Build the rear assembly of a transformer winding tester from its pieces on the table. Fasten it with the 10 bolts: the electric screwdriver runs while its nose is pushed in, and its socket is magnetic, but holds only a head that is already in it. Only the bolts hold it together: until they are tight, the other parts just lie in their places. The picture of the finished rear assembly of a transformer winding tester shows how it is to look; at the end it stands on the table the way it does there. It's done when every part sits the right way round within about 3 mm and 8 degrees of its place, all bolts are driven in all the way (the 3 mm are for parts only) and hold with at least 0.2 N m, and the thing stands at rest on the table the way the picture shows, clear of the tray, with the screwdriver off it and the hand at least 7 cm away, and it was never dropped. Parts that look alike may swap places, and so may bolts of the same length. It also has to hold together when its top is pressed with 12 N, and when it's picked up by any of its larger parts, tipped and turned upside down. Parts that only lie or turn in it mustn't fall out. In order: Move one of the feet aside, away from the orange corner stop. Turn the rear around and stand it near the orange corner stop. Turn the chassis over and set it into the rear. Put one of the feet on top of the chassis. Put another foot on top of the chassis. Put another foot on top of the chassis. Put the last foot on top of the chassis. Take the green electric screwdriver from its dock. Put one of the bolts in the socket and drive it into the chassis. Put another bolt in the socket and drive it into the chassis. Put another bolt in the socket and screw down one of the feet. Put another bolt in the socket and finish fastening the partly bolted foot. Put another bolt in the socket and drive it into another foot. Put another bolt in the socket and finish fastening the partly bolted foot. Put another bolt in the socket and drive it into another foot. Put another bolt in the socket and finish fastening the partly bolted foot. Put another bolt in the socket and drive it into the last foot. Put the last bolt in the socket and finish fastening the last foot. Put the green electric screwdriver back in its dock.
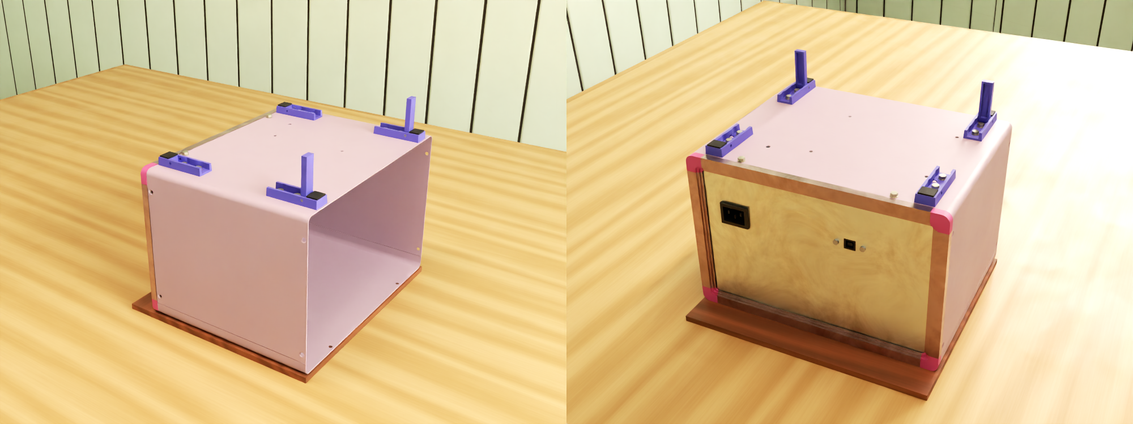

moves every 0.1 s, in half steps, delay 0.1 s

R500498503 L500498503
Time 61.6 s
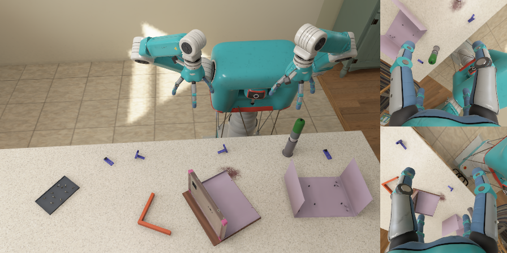C549 R507687459500600499600500506126t500427623i572500623m500572623r428500623e459668499 L594673443501600500400501495126t500573623i573500623m500427623r427500623e644655482

L500496503
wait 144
L511496503
L535498505
L562498507
L583496506
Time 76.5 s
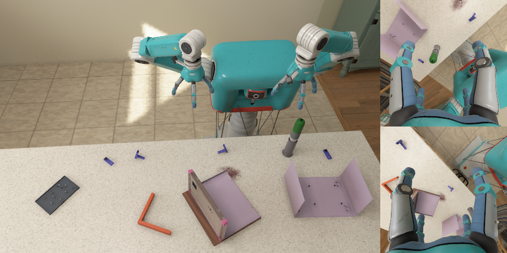C549 R507687459500600499600500506126t500427623i572500623m500572623r428500623e459668499 L597674443501600500400501495126t500573623i573500623m500427623r427500623e648654482

L593494504
L595492506
L589494506
L576498504e562504518
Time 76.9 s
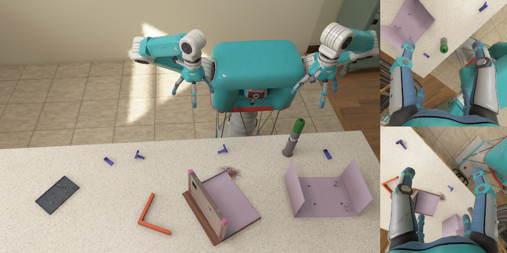C549 R507687459500600499600500506126t500427623i572500623m500572623r428500623e459668499 L617673444500600500400500495126t500573623i573500623m500427623r427500623e666654484

L561500502
L544498505
L528498503
R500496500
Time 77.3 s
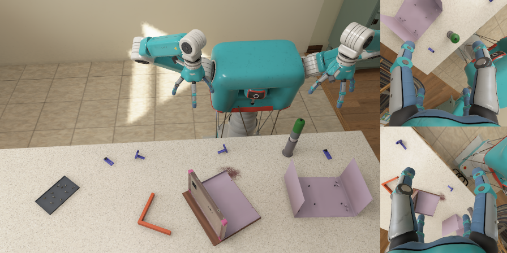C549 R507687459500600499600500506126t500427623i572500623m500572623r428500623e459668499 L630674445501600500400501495126t500573623i573500623m500427623r427500623e677655487

hold
hold
L500496503
R500496503
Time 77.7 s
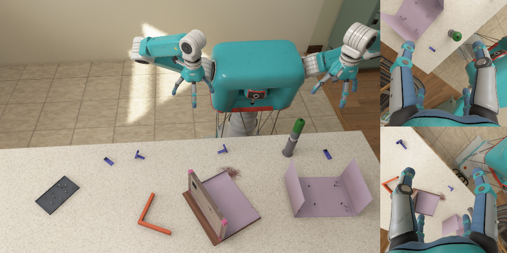C549 R507687458500600499600500506126t500427623i572500623m500572623r428500623e459668499 L632674445501600500400501495126t500573623i573500623m500427623r427500623e678656487

hold
B499500502
R504496499 L504496504 B496500508
R513496493500496500500 L513496510500496500500e513496513 B491500520
R523496486500492500500 L525496517500492500500 B486500532
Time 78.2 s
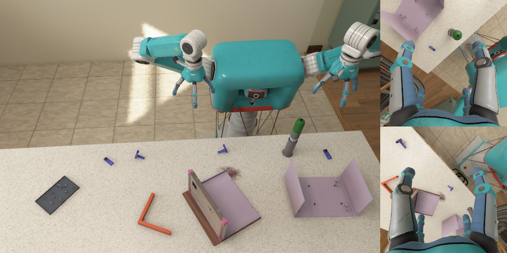C549 R509687458500600500600500507126t500427623i572500623m500572623r428500623e459668499 L633674447501600500400501493126t500573623i573500623m500427623r427500623e678656489

R533496482500490500500 L536496523499490501500 B481501543
R537498478500490500500 L539498523500490500500e534500526 B477501553
R540498481500490500500 L539498523500490500500 B473502566
R543498484497490500500 L538496527499490499500e529498533 B469503576
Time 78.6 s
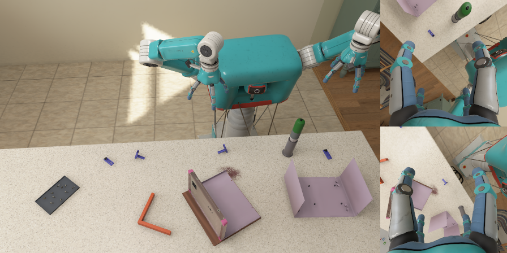C549 R524687455500600500597500525126t500427623i572500623m500572623r428500623e467665490 L649674466501600500403501475126t500573623i573500623m500427623r427500623e687655511

R544496485499490499500 L538496530499490499500 B467504588
R545496487500488500500 L539494535500490500500e526500541 B465504600
R545498489500490500500 L536498532501490501500 B464505606
R535498496500492500500 L525496529500492500500e514500534 B464507608
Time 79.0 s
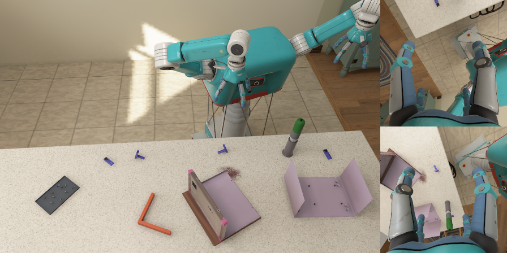C549 R548687457500600500587500550126t500427623i572500623m500572623r428500623e483662481 L666674501501600500413500451126t500573623i573500623m500427623r427500623e693655551

R523496500 L514496520 B466509605
R510498504 L507496507 B467511602
R501498504499502499500 B470512598
R491496506 L499498493500502500500 B474514592
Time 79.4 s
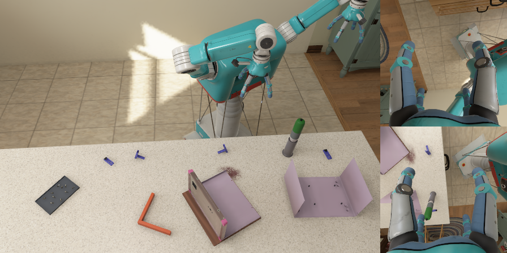C549 R569687468500600500572500570126t500427623i572500623m500572623r428500623e501661474 L672674538501600500428500431126t500573623i573500623m500427623r427500623e686656595

R486496503500504500500 L496498487500504500500 B478516585
R480498500500506500500 L496498479500506500500 B481517577
R473498498500508500500 L493496476500506500500 B485519566
R468498498500508500500 L491498470500508500500 B490520554
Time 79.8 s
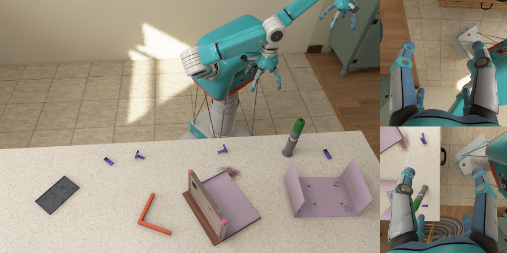C549 R576687476501600499563500577126t500427623i572500623m500572623r428500623e509661472 L670674558501600500436500423126t500573623i573500623m500427623r427500623e675655619

R463498497500510500500 L491498464501510499500 B495521542
R459498498500512500500e460506502 L491498459500512500500e501502458 B498522523
R445498495501514501500 L487498446500514500500 B496523499
R429496496500516500500 L477496439500516500500 B491524483
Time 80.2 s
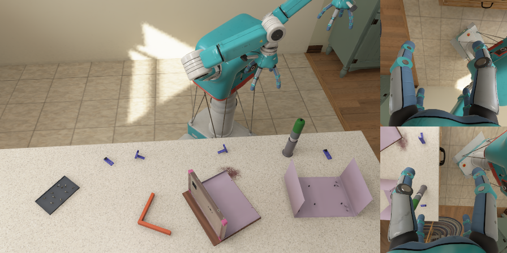C549 R574687477500600499564500577126t500427623i572500623m500572623r428500623e510663469 L669674558500600500436500423126t500573623i573500623m500427623r427500623e669655623

R431494500499516499500 L468494444500516500500 B485522479
R455496502500510500500 L477496464499512499500 B480520479
R472496500500506500500 L486498477499506499500 B477518471
R470496498500506500500e476506510 L483498477500506500500 B473517462
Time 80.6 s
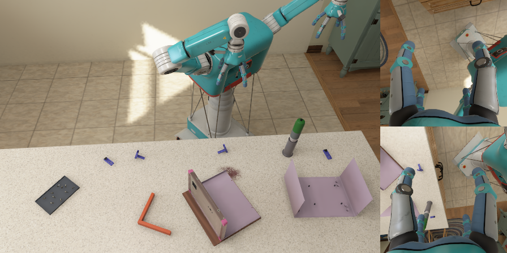C549 R543687484501600499580500560126t500427623i572500623m500572623r428500623e483667482 L654674541501600500420501441126t500573623i573500623m500427623r427500623e665654605

R465498498500506500500e470502521 L476496473500506500500e488504467 B470515455
R463496502500506500500e468500525 L473496478500506500500 B468512451
R469496502500506500500e474500525 L475496480500506500500 B467509447
R473498501e478502521 L476498481 B466507443
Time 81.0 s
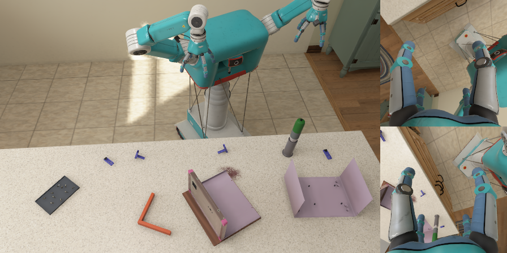C549 R508687502501600499592500539126t500427623i572500623m500572623r428500623e452668514 L630674530501600500408501462126t500573623i573500623m500427623r427500623e656655590

R482502501500504500500 L476496487 B467504443
R489506497 L482498490499502501500 B467502439
R490506496499502499500 L482498490500504500500 B469500435
R490504498499502499500 L480498491500504500500 B471498434
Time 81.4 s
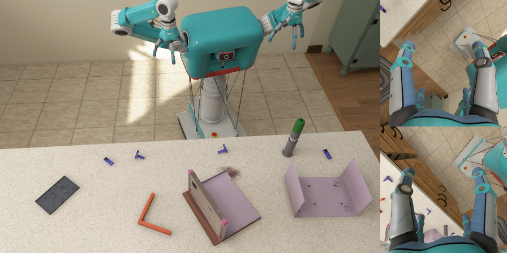C549 R481688527501600499598499518126t500427623i572500623m500572623r428500623e428669554 L605674528501600500402501482126t500573623i573500623m500427623r427500623e642655581

R494502500499502499500 L485496496 B473497434
R497502500 L492498497 B476495435
R496498499 L496498501 B480494439
R499496493500498500500 L504498501500498500500 B484492446
